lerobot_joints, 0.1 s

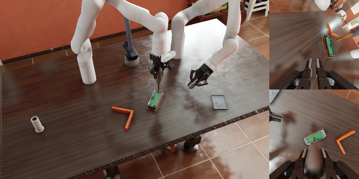R joints 22 34 -34 81 19 71 -37, 430 7 230, 1 0 -100, 36 -93 0, 35. L joints -39 49 -31 116 -46 38 92, 463 209 99, 8 -76 -64, -62 -54 57, 9. Camera 1359 -447 1132, -68 23 -70, 36 93 -4
{"right_j1.pos": 22.3, "right_j2.pos": 33.5, "right_j3.pos": -33.8, "right_j4.pos": 81.0, "right_j5.pos": 19.1, "right_j6.pos": 70.9, "right_j7.pos": -36.6, "right_grip.pos": 41, "left_j1.pos": -38.6, "left_j2.pos": 48.7, "left_j3.pos": -31.2, "left_j4.pos": 116.2, "left_j5.pos": -45.8, "left_j6.pos": 38.2, "left_j7.pos": 92.1, "left_grip.pos": 11}

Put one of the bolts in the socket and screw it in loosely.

{"right_j1.pos": 18.6, "right_j2.pos": 31.5, "right_j3.pos": -34.1, "right_j4.pos": 85.8, "right_j5.pos": 18.6, "right_j6.pos": 68.0, "right_j7.pos": -33.4, "right_grip.pos": 30, "left_j1.pos": -34.6, "left_j2.pos": 45.9, "left_j3.pos": -26.3, "left_j4.pos": 114.4, "left_j5.pos": -46.3, "left_j6.pos": 40.6, "left_j7.pos": 79.7, "left_grip.pos": 9}
